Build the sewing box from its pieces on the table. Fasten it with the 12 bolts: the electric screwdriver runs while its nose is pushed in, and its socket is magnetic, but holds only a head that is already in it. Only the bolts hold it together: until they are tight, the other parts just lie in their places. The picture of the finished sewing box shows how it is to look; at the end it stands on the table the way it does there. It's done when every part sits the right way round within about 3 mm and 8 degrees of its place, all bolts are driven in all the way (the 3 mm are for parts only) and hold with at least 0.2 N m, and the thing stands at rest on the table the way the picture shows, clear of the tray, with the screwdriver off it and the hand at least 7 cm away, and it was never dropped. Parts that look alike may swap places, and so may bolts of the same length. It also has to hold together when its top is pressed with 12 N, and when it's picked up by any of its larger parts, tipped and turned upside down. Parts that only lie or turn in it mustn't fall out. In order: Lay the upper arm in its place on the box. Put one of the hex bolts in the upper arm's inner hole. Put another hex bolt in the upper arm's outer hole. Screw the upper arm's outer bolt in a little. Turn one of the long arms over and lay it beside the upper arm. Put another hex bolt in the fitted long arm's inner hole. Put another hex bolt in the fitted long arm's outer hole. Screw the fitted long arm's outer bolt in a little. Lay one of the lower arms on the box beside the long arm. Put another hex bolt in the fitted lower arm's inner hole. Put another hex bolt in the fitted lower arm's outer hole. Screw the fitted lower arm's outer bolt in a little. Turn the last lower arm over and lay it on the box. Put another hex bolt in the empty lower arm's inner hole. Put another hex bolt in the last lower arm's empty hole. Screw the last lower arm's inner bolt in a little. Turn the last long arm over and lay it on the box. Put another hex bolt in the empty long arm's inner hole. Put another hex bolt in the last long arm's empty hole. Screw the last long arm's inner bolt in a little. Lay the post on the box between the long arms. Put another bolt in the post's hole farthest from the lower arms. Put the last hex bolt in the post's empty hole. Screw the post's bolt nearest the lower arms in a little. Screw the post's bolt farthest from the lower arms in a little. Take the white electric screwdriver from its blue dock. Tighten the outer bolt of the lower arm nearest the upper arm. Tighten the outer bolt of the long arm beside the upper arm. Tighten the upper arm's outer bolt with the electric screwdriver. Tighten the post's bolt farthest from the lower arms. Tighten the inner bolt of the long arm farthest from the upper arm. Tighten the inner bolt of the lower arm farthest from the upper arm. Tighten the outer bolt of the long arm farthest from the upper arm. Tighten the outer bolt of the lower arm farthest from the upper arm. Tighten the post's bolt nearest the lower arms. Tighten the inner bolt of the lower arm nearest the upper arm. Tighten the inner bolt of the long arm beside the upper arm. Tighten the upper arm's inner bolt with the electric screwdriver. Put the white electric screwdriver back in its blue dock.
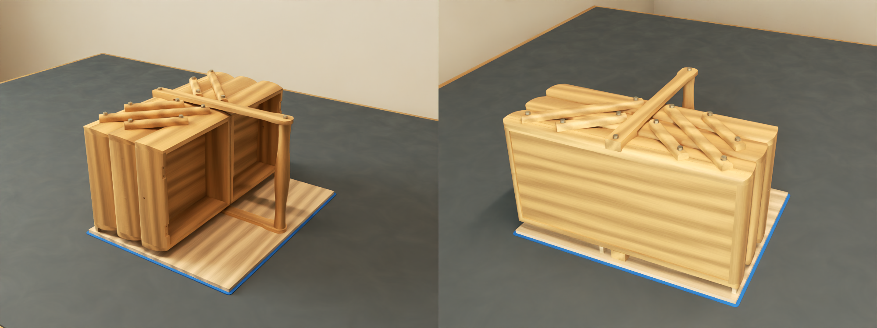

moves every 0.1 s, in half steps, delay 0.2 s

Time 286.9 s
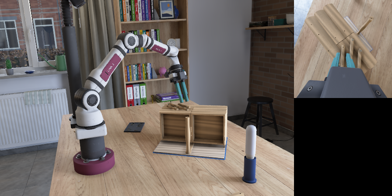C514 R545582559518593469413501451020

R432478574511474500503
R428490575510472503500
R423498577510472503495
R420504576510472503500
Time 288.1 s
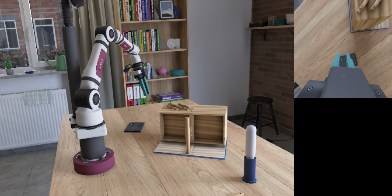C514 R498582603524597499453511412018

R425560549500480511500
R436570544499482509500
R444582539497484508500
R457592532495488509500
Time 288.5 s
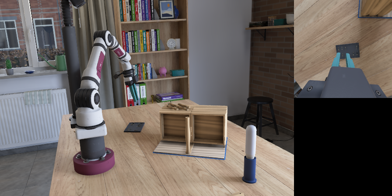C514 R482593613518598502466508406018

R466598522495492509500
R477594513494496507500
R489582504495498504500
R494564502497500503500
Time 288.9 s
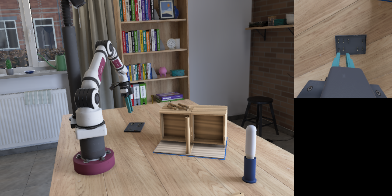C514 R473612619513599498473502404018

R496546500499500503500
R497524499
hold
R501502502
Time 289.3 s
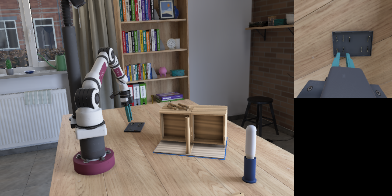C514 R472624619512599496473499404018

hold
hold
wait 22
R499504498500500500492
R500516496500498500500
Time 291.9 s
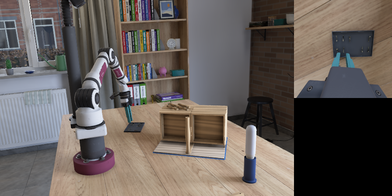C514 R472625619511599496473499404018

R500524496498496501500
R499522498500494500500
R499516503
R498510501500498500500
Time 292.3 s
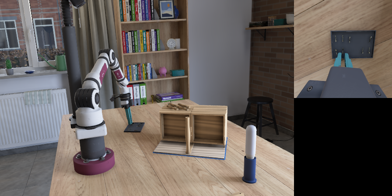C514 R472628619511599496475499403010

R500506500
R500504500
R500504500500500500490
hold
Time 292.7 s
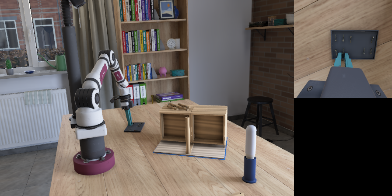C514 R472630619511599496476499403010

hold
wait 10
R499496498
R500478500
R503452501503502503500
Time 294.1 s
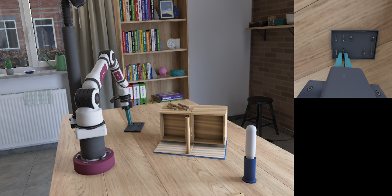C514 R472630619512599496476499403006

R507424502505506507500
R514408497506510510500
R522404489506514515500
R533408481505520519500
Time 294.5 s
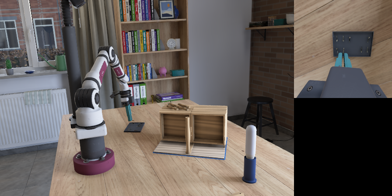C514 R472620619509600498474501403006

R550418478505524524500
R565428479506524526500
R573440473506526526500
R576448468508526525500
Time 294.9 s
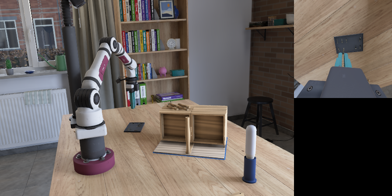C514 R479601616496600503462502408006

R575454466509526524500
R574458465509524524500
R570462460512524525500
R569468458512524525500
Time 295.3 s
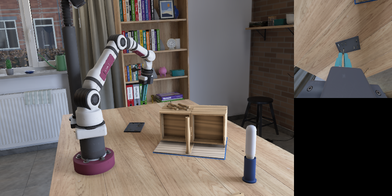C514 R495590610479597512445498416006

R569474456514524525500
R566478455516522524500
R568478454520522522500
R570478453521522522500
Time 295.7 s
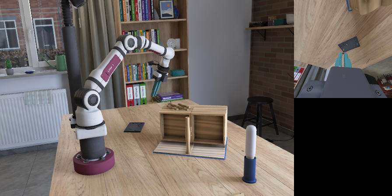C514 R510582601464590526432494427006

R570482453521520520500
R567488452523520519500
R566490450524520518500
R568490450526520518500
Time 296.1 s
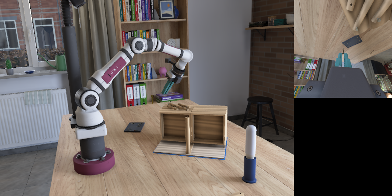C514 R524578591456578545422492438006

R568492450527518515500
R568496448529518512500
R568496448530518512500
R564496449532518511500
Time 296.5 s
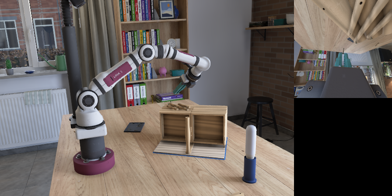C514 R537576581454564562416492447006

R555498448532516511500
R547502449531516507500
R538504459528512506500
R528506472521508505500
